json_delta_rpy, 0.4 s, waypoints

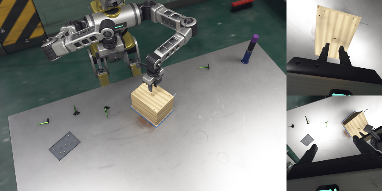R 389 -109 1173, 0 0 -100, 0 100 0, 110. L 458 74 971, 1 0 -100, -43 90 0, 30. Base. Camera 1249 -285 2148, -53 20 -82, 37 93 -1

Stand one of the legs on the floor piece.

{"right": {"position": {"x": 13.9, "y": -92.9, "z": -45.6}, "rotation": {"roll": 10.4, "pitch": 13.4, "yaw": -9.7}}, "left": {"position": {"x": -22.7, "y": 93.8, "z": 33.8}, "rotation": {"roll": 0.0, "pitch": 0.1, "yaw": 0.0}}, "base": {"forward": 0.1, "left": -0.1, "turn_left": 0.0}}
